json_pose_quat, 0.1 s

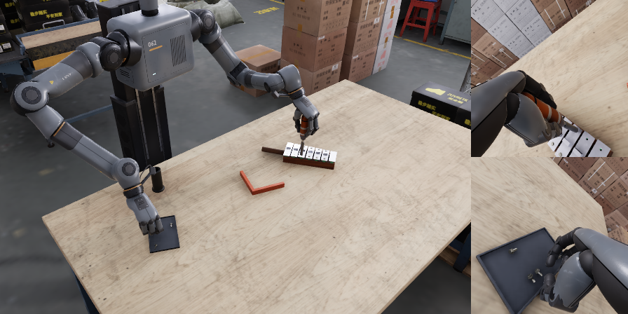R 431 -391 24, -4 -1 -100, 98 -22 -3, 3, tips 17 33 107, 25 60 109, 6 44 75, -13 40 67. L 584 259 158, -2 0 -100, -100 0 2, 21, tips 17 -27 124, 25 -65 124, 6 -64 124, -14 -43 56. Base. Camera 1245 -891 991, -53 60 -59, 75 66 -1
{"right": {"position": [0.431, -0.391, 0.024], "rotation": [0.009, -0.780, -0.626, 0.015], "gripper": 0.003, "thumb": [0.017, 0.033, 0.107], "index": [0.025, 0.060, 0.109], "middle": [0.006, 0.044, 0.075], "ring": [-0.013, 0.040, 0.067]}, "left": {"position": [0.584, 0.259, 0.158], "rotation": [0.006, 0.707, -0.707, -0.007], "gripper": 0.021, "thumb": [0.017, -0.027, 0.124], "index": [0.025, -0.065, 0.124], "middle": [0.006, -0.064, 0.124], "ring": [-0.014, -0.043, 0.056]}, "base": [0.000, 0.000, 0.000]}

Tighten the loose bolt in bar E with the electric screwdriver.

{"right": {"position": [0.430, -0.392, 0.024], "thumb": [0.018, 0.033, 0.108], "ring": [-0.013, 0.040, 0.066]}, "left": {"position": [0.586, 0.260, 0.158], "gripper": 0.007, "thumb": [0.022, -0.060, 0.110], "index": [0.024, -0.050, 0.119], "middle": [0.006, -0.049, 0.118], "ring": [-0.013, -0.042, 0.056]}}
